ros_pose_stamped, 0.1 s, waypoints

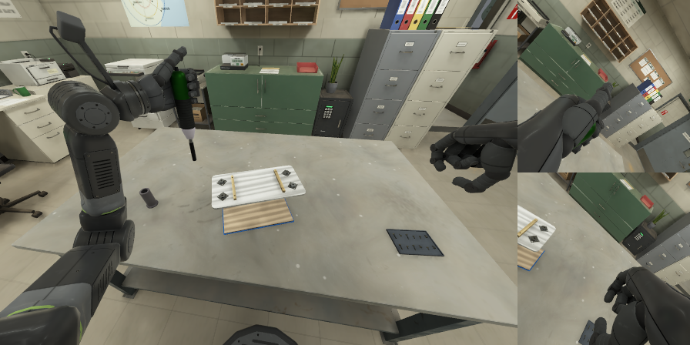R 388 -306 1153, 0 0 -100, 99 14 0, 13, tips 17 27 107, 17 67 108, 7 44 74, -10 40 66, -21 39 59. L 516 187 1279, 39 -92 -4, -92 -40 2, 0, tips 65 -95 79, 21 -47 82, 5 -45 82, -11 -43 81, -29 -52 81. Base. Head 7 38. Camera 104 14 1376, 75 10 -65, 13 -99 0
right_pose: {position: {x: 0.3875, y: -0.3064, z: 1.1531}, orientation: {x: 0.655, y: 0.755, z: 0.001, w: 0.002}}
right_gripper: {position: 0.0131}
right_thumb: {thumb_x: 0.0174, thumb_y: 0.0270, thumb_z: 0.1068}
right_index: {index_x: 0.0172, index_y: 0.0666, index_z: 0.1078}
right_middle: {middle_x: 0.0066, middle_y: 0.0436, middle_z: 0.0743}
right_ring: {ring_x: -0.0102, ring_y: 0.0401, ring_z: 0.0658}
right_little: {little_x: -0.0212, little_y: 0.0394, little_z: 0.0593}
left_pose: {position: {x: 0.5162, y: 0.1875, z: 1.2793}, orientation: {x: 0.606, y: -0.390, z: 0.575, w: 0.387}}
left_gripper: {position: 0.0000}
left_thumb: {thumb_x: 0.0653, thumb_y: -0.0954, thumb_z: 0.0793}
left_index: {index_x: 0.0215, index_y: -0.0470, index_z: 0.0822}
left_middle: {middle_x: 0.0047, middle_y: -0.0451, middle_z: 0.0816}
left_ring: {ring_x: -0.0115, ring_y: -0.0429, ring_z: 0.0807}
left_little: {little_x: -0.0295, little_y: -0.0517, little_z: 0.0808}
base: {forward: 0.0000, left: 0.0000, turn_left: 0.000}
head: {pan: 0.129, tilt: 0.659}

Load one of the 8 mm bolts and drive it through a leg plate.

right_pose: {position: {x: 0.3876, y: -0.3092, z: 1.1529}, orientation: {x: 0.652, y: 0.758, z: 0.000, w: 0.001}}
right_gripper: {position: 0.0125}
right_thumb: {thumb_x: 0.0167, thumb_y: 0.0273, thumb_z: 0.1068}
right_index: {index_x: 0.0170, index_y: 0.0667, index_z: 0.1077}
right_middle: {middle_x: 0.0066, middle_y: 0.0436, middle_z: 0.0745}
right_ring: {ring_x: -0.0102, ring_y: 0.0401, ring_z: 0.0659}
right_little: {little_x: -0.0212, little_y: 0.0394, little_z: 0.0585}
left_pose: {position: {x: 0.5156, y: 0.1854, z: 1.2800}, orientation: {x: 0.611, y: -0.388, z: 0.570, w: 0.389}}
left_gripper: {position: 0.0005}
left_thumb: {thumb_x: 0.0640, thumb_y: -0.0957, thumb_z: 0.0798}
left_index: {index_x: 0.0217, index_y: -0.0477, index_z: 0.0779}
left_middle: {middle_x: 0.0048, middle_y: -0.0454, middle_z: 0.0766}
left_ring: {ring_x: -0.0115, ring_y: -0.0422, ring_z: 0.0776}
left_little: {little_x: -0.0293, little_y: -0.0514, little_z: 0.0800}
base: {forward: -0.0013, left: -0.0845, turn_left: 0.000}
head: {pan: 0.135, tilt: 0.659}
